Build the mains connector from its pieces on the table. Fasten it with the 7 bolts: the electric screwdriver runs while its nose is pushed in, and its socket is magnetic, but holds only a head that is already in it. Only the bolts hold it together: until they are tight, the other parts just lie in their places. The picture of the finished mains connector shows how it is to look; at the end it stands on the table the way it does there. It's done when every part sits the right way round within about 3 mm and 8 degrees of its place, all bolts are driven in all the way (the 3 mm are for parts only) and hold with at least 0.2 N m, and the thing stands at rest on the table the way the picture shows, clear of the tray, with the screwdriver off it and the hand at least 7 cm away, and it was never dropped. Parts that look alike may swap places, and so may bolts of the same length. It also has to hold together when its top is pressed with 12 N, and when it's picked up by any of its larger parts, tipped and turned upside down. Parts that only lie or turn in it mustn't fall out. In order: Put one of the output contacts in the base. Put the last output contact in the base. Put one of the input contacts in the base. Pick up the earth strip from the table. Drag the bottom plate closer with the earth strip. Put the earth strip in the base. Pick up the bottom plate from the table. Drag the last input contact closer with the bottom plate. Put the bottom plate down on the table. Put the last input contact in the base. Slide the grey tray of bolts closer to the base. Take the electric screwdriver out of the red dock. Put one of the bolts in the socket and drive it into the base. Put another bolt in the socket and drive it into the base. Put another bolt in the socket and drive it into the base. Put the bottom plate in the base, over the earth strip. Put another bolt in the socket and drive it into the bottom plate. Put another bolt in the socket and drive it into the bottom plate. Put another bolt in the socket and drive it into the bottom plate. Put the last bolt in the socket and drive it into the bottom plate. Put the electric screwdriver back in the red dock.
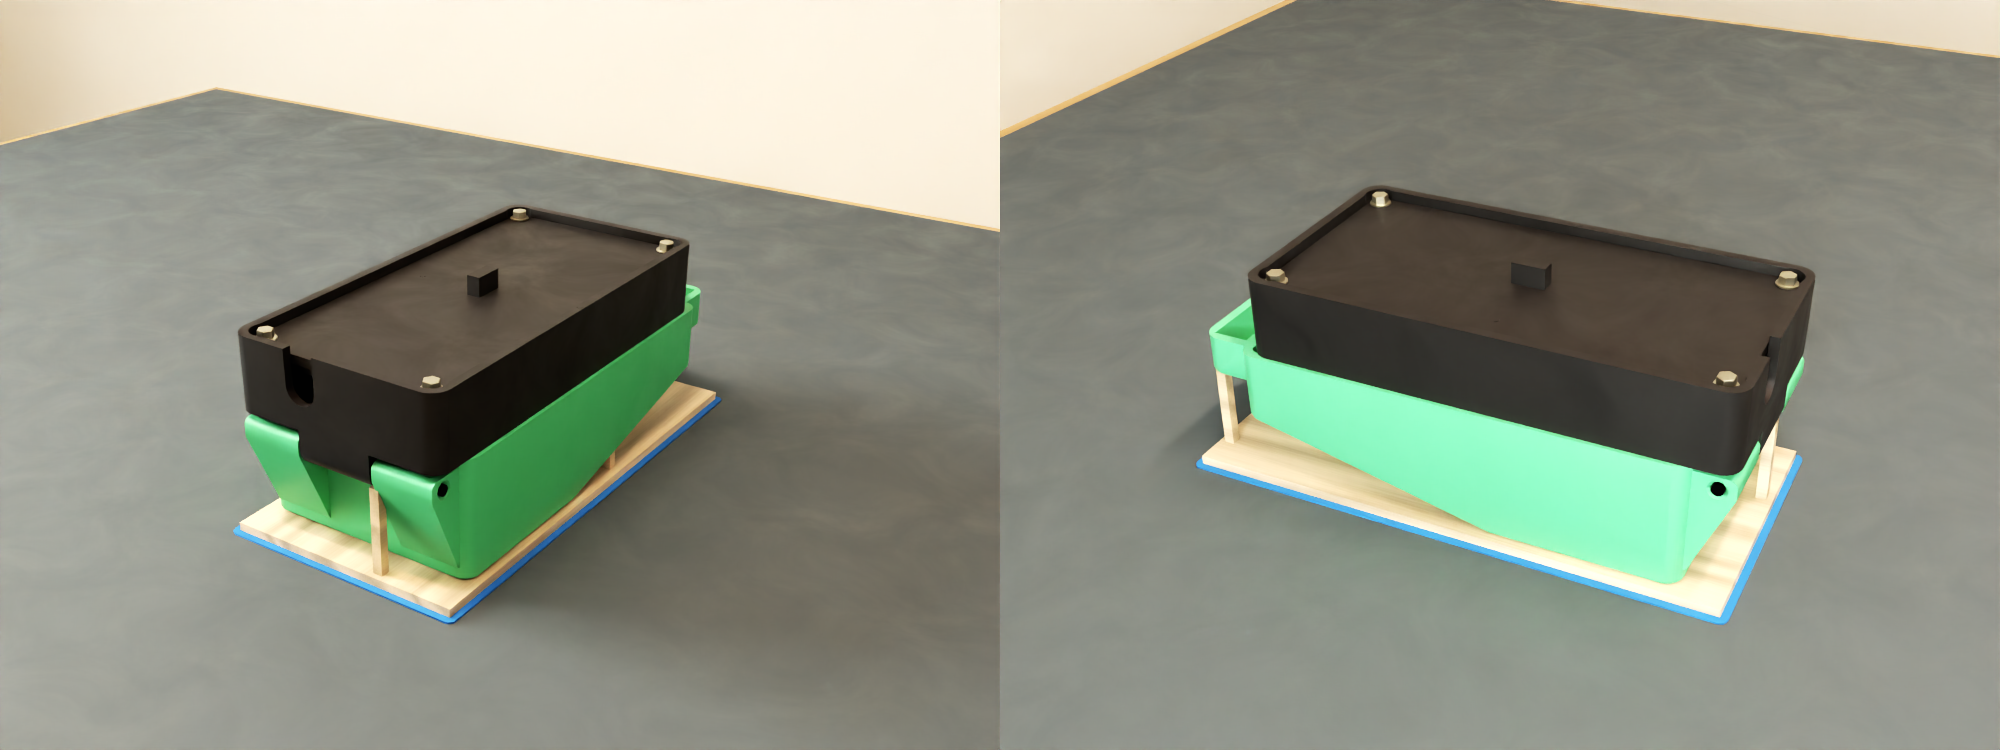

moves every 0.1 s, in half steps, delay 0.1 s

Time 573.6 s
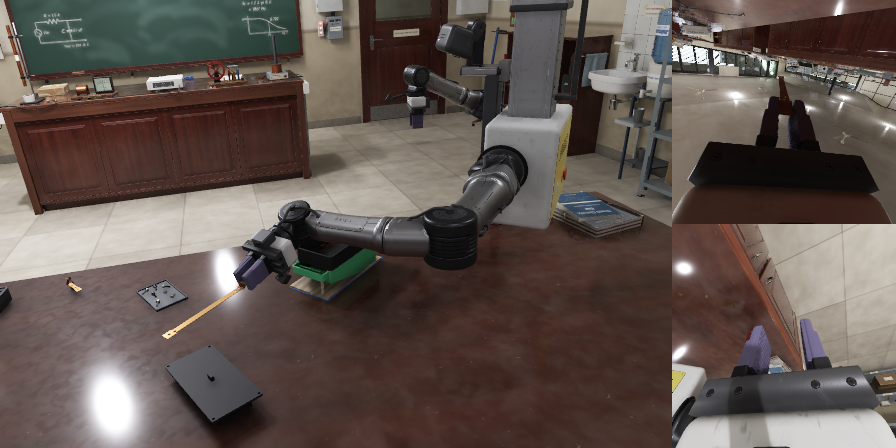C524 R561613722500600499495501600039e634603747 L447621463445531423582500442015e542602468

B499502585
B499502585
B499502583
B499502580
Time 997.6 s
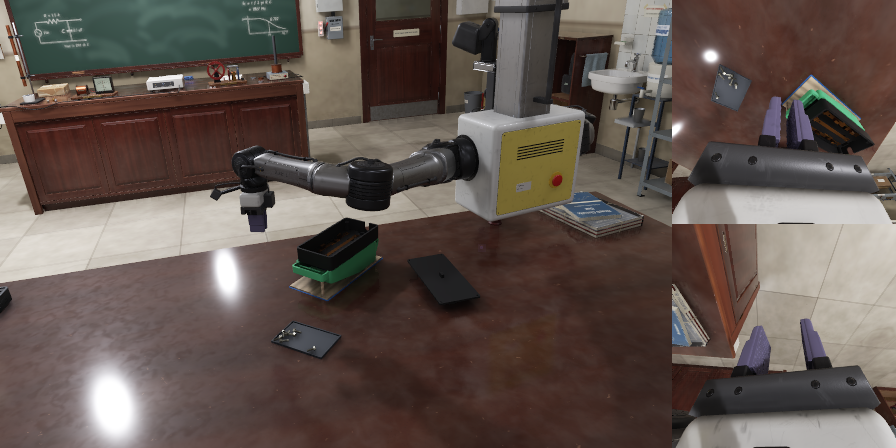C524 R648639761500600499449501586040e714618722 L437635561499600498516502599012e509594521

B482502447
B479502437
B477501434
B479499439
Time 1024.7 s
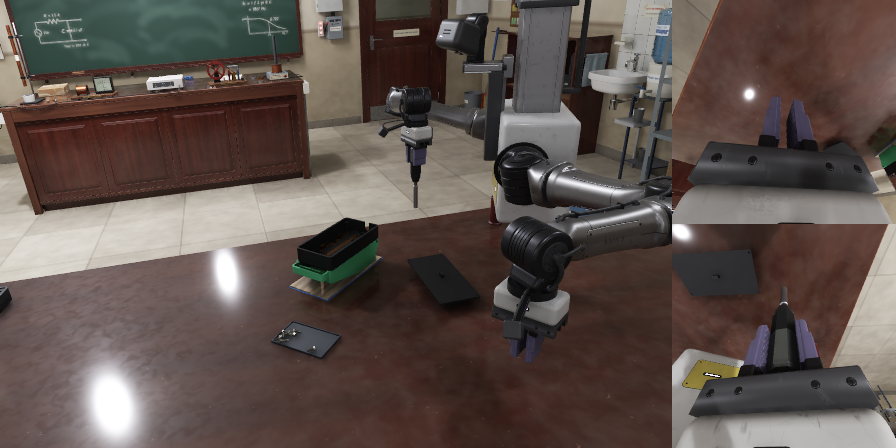C524 R549615620500600499464501593029e548585701 L564629414500600498426502567012e635588452

B500500509
hold
hold
hold
hold
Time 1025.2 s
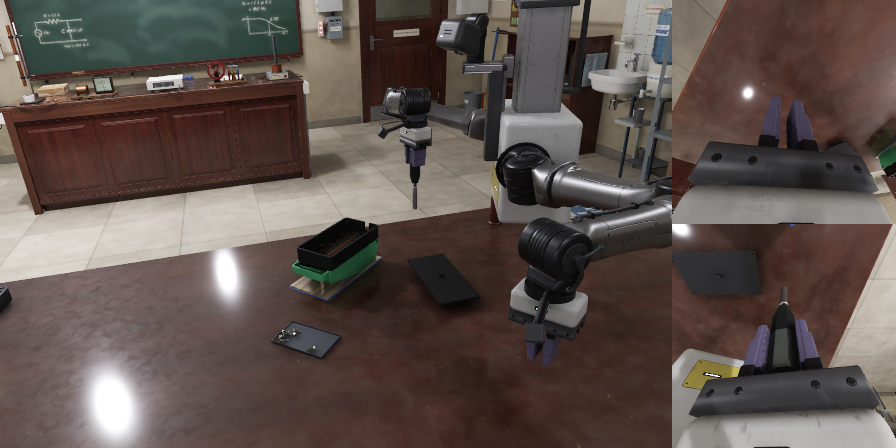C524 R549615618500600499462501592029e545585698 L568629413501600498425502566012e639588452

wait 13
L496502505
L485506513500504500500
L467514527500506500500
L449524544500510500500
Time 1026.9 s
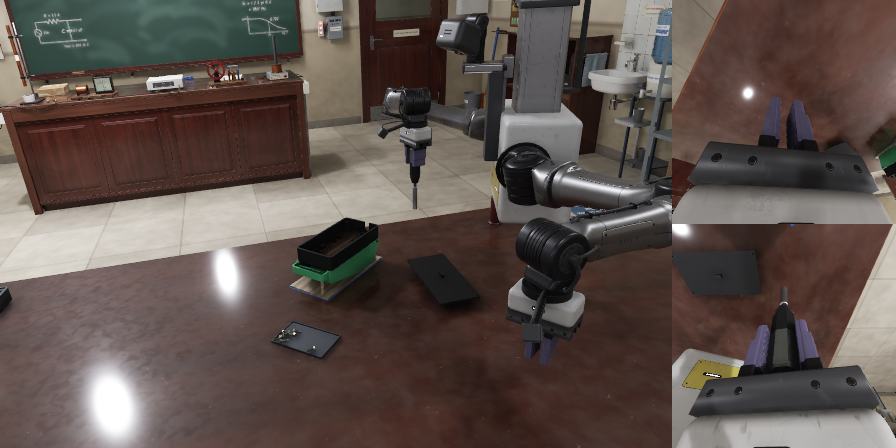C524 R549615618500600499462501592029e545585698 L566629414501600498425502566012e638588452

L435530557500512500500
L426532564500514500500
L424532565500516500500
L424532565500516500500e445516483
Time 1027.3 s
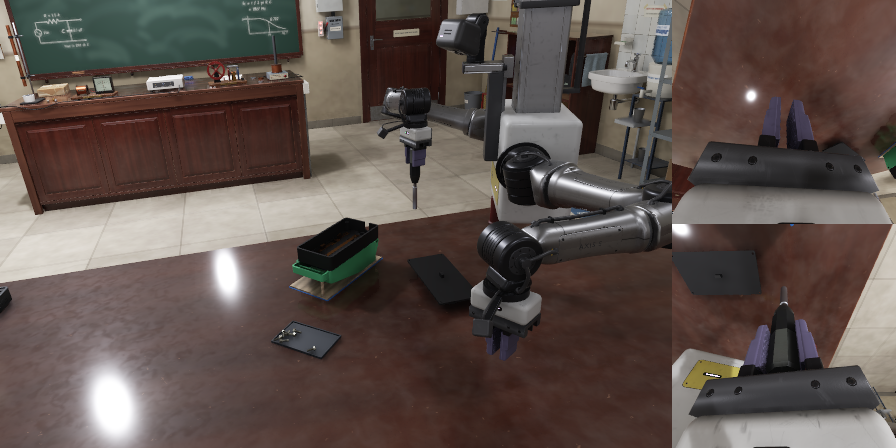C524 R549615618500600499462501592029e545585698 L551636427500600498432502574012e629589449

L425530567501514502504
L425530567501514502500
L427532566500516500500
L425532567500516500500
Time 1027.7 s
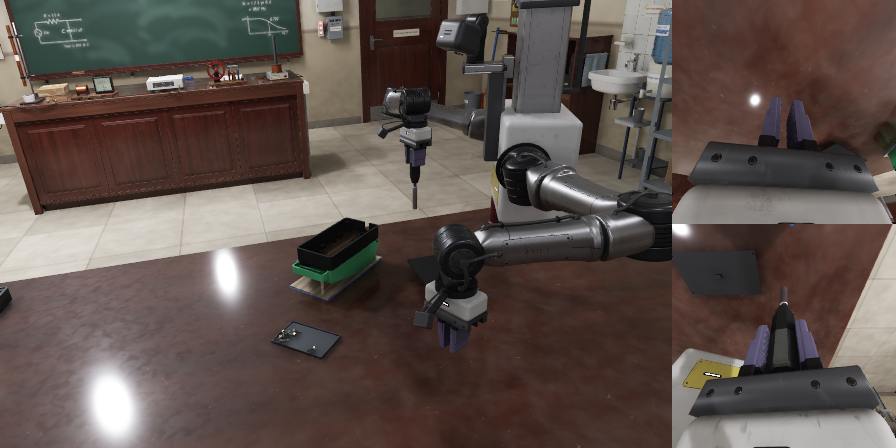C524 R549615618500600499462501592029e545585698 L537642439500600498440502580012e619592446

L425532567500514500500
L426534564502514499500
L424534565503516501500
L424532565501516502500
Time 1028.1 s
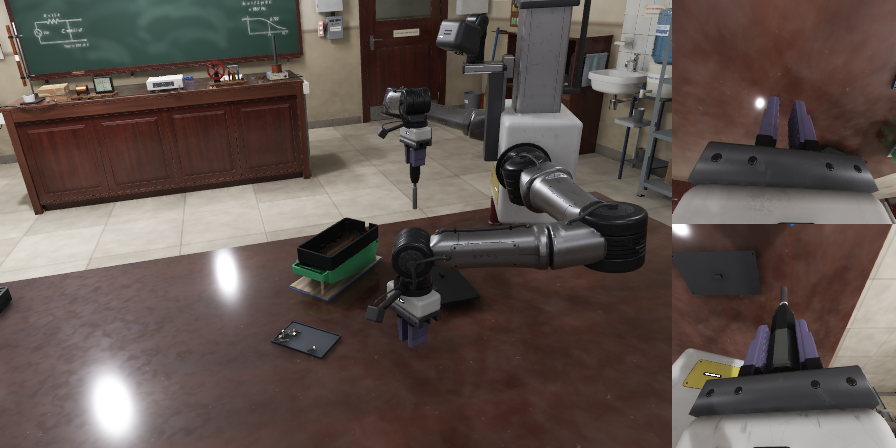C524 R549615618500600499462501592029e545585698 L522649453500600498449502586016e602595444

L424530565498516501503
L425532567500514500500
L423532568500514500500
L425532567501516502500
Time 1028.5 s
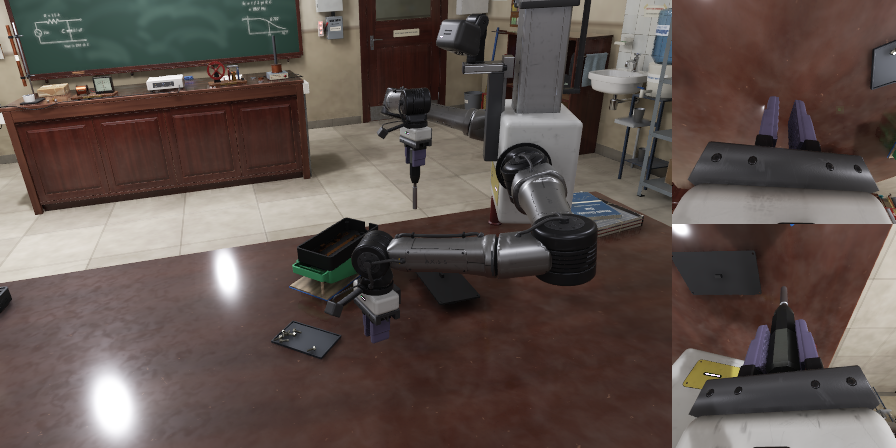C524 R549615618500600499462501592029e545585698 L503657469500600498460501592019e579603447

L425532567501516502495
L425532567500514500500e414524534
L425532567500514500496
L425530567501516502506
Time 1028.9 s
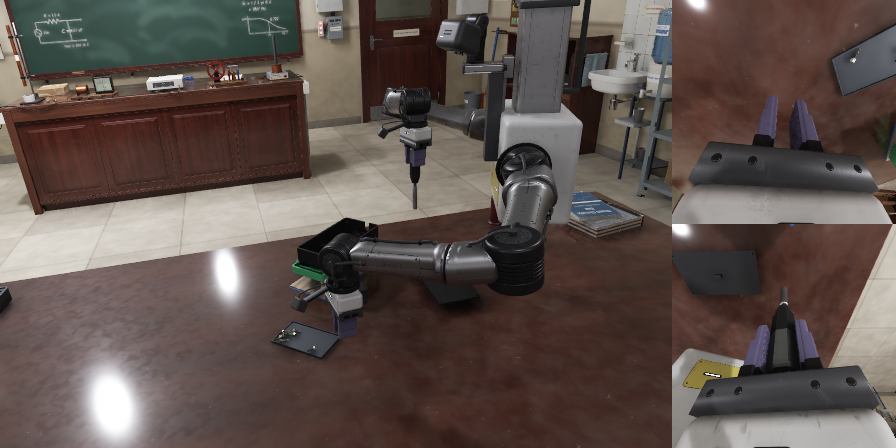C524 R549615618500600499462501592029e545585698 L487663483500600499471501596016e560608455

L427534566500516500500
L428534563498514501500
L436536558499512503500
L450540546501510502500
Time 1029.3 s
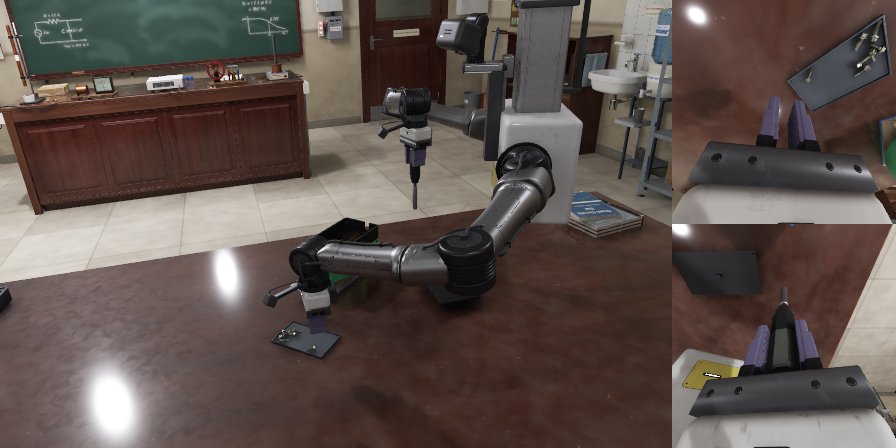C524 R549615618500600499462501592029e545585698 L473670495500600499480501598015e548613463

L468540529500508500500
L486534512
L497522502
L499510498
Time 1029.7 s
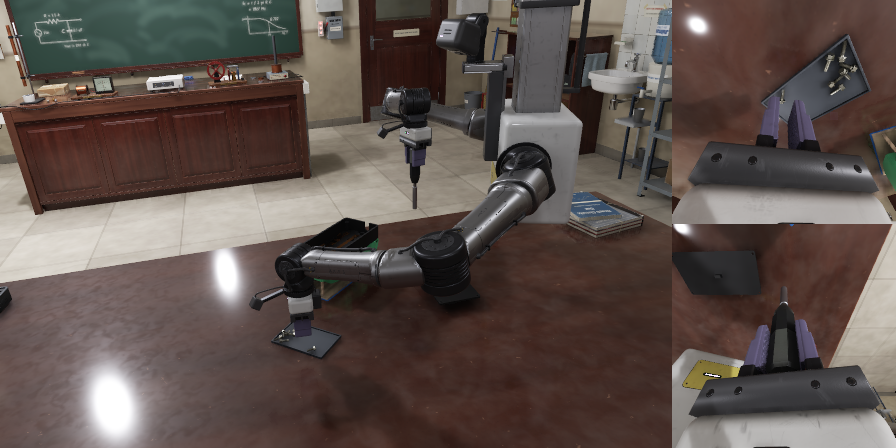C524 R549615618500600499462501592029e545585698 L466678503499600499486501599015e540618471

hold
L500500500
hold
hold
hold
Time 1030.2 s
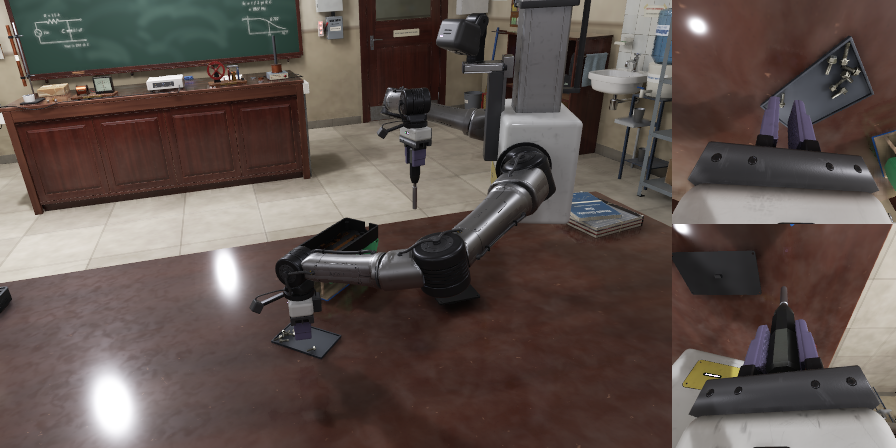C524 R549615618500600499462501592029e545585698 L466679502499600499486501599015e540618471

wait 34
L505504502501498497500
L513508502502494495500
L524516505504486486500
L535522510505480481500
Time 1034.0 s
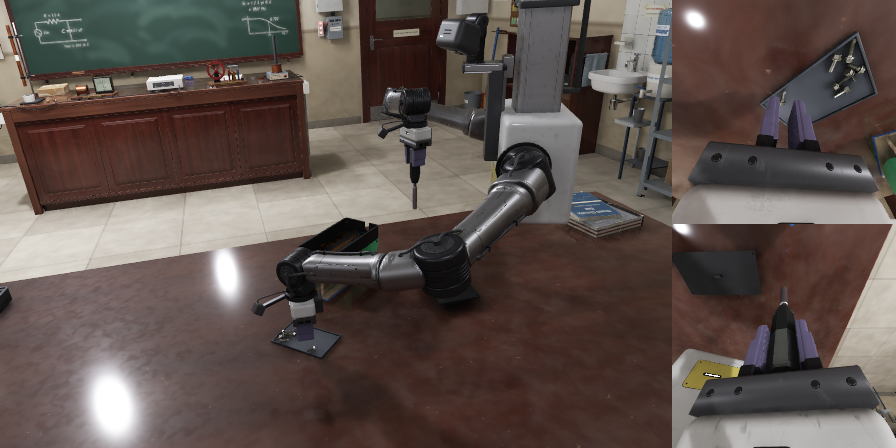C524 R549615618500600499462501592029e545585698 L468680503502600499483501598015e540619471

L536526512505480481500
L532528507505484484500e502504499
L524526505505488488500
L513520502
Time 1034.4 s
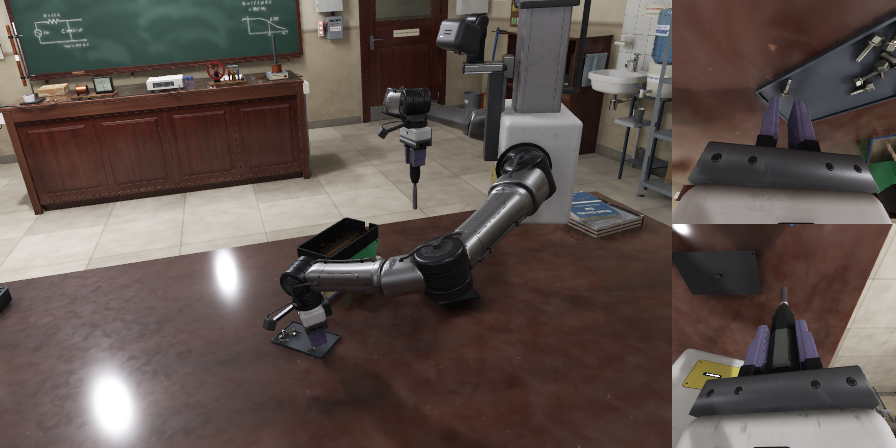C524 R549615618500600499462501592029e545585698 L475686505515599504470500595015e540620471

L505516502
L501512502
L500508500
L500504500
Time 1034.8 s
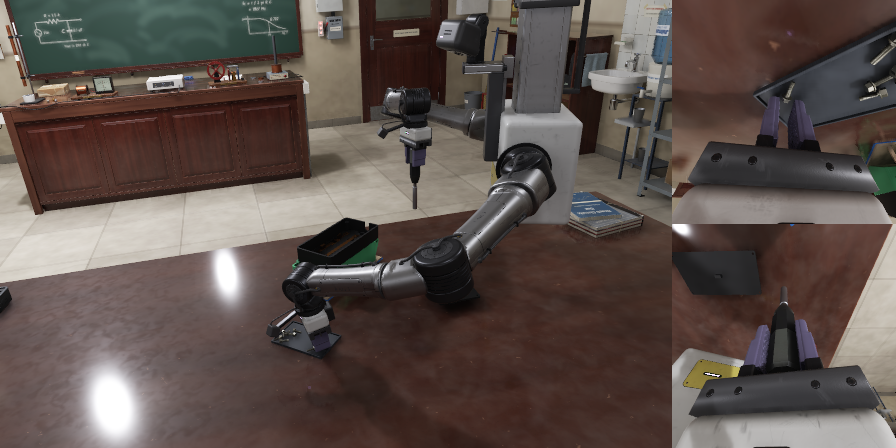C524 R549615618500600499462501592029e545586698 L476689505516599506468500595015e541622471

hold
L500500500499500498497
L500500500499500498496
L500500500500500500509
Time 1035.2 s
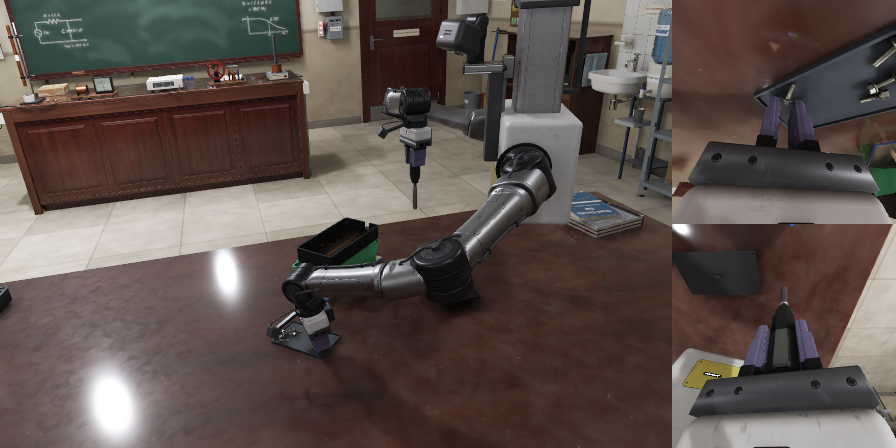C524 R549615618500600499462501592029e545586698 L476689505517598505468500595015e540622471

hold
L500500500500500500497
hold
hold
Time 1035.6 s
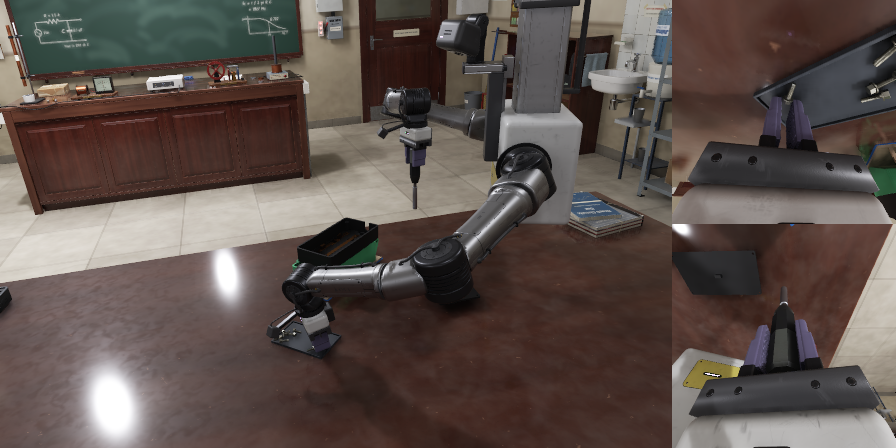C524 R549615618500600499462501592029e545586698 L476689505516599505468500595011e540622471

hold
L500500500500500500497
hold
hold
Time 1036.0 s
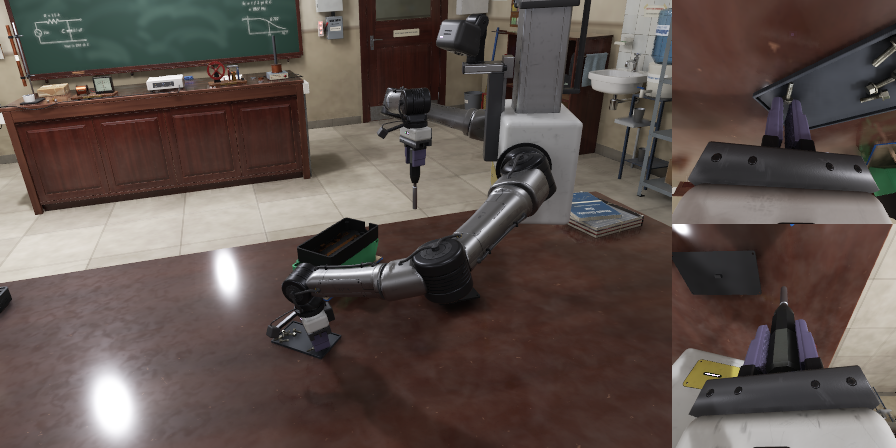C524 R549615618500600499462501592029e545586698 L476689505516599505468500595007e540622471

hold
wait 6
L500498500
L502496503
L506496506500502500500
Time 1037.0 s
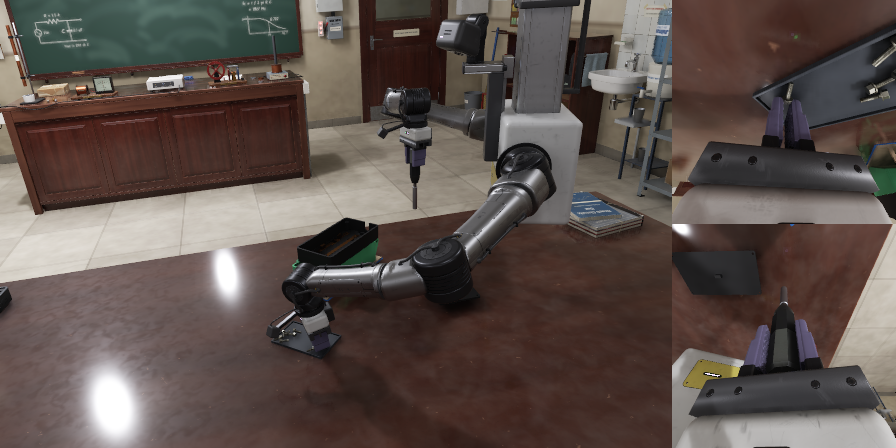C524 R549615618500600499462501592029e545586698 L476689505516599505468500595007e541622471

L509496511500504500500
L508498509500514500500
L505500504500524500500
L502500499500530500500
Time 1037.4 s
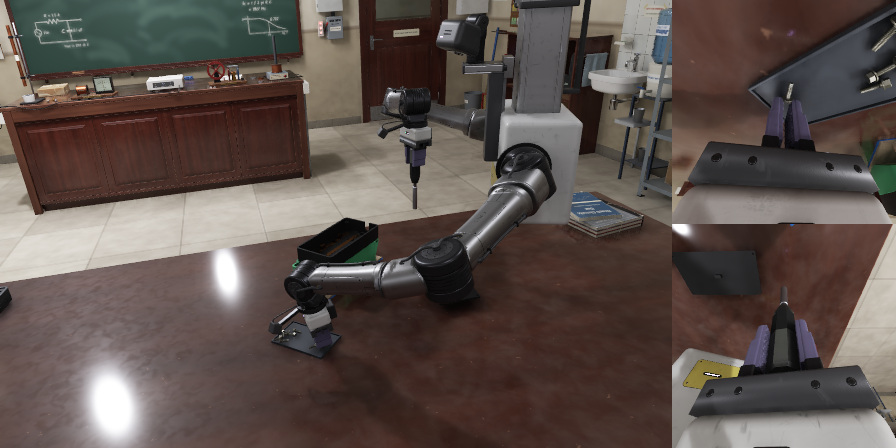C524 R549615618500600499462501592029e545586698 L478689507517599504473500596007e541622471

L500500496501532502500
L499500494501534502500
L501500493500534500500
L500500496500536500500
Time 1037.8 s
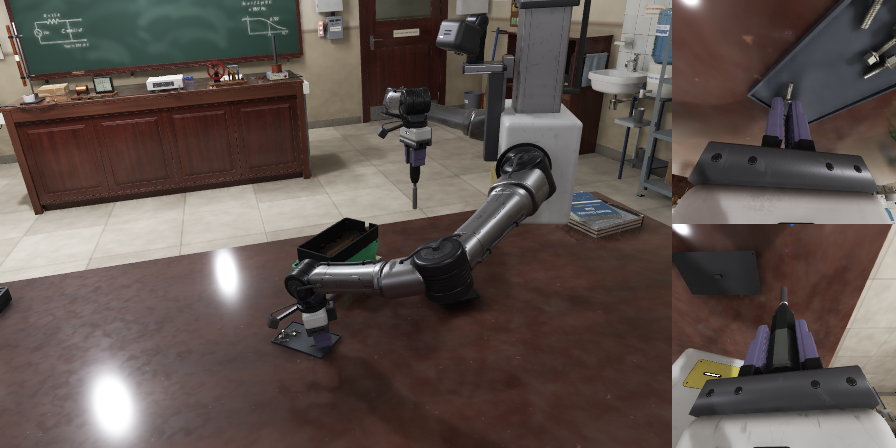C524 R549615618500600499462501592029e545586698 L478689506517599501496500600007e541622471

L500500496500536500500
L500500496500534500500
L499500494500532500500
L500502496500528500500
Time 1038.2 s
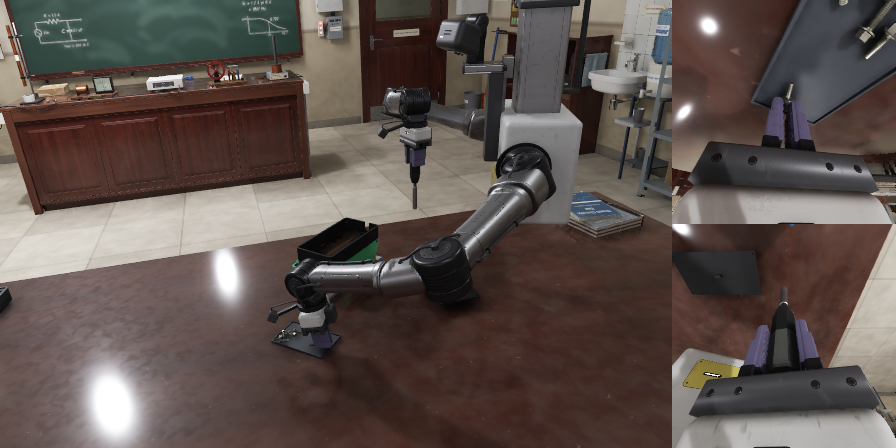C524 R549615618500600499462501592029e545586698 L478689505517599496522500598007e540622471

L501502497500520500507
L499502498500510500500
hold
hold
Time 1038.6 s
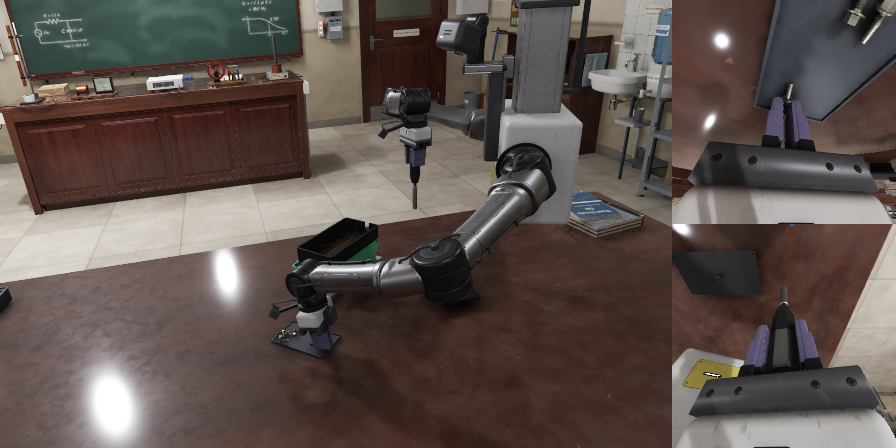C524 R549615618500600499462501592029e545586698 L478689504516598494536500593007e540622471

hold
hold
hold
L500494500
